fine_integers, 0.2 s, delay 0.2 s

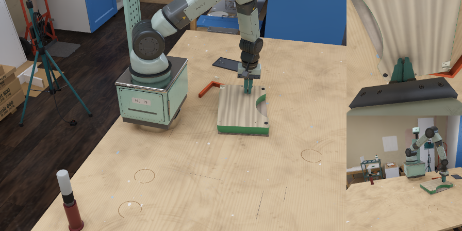R 334 237 820, -1 5 -100, -99 -16 0, 6. Camera 557 -1236 1749, -30 76 -58, 94 34 -5
33407,23712,81953,-23742,20100,526,618

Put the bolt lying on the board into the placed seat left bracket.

31686,23455,84512,-19600,23629,2606,0
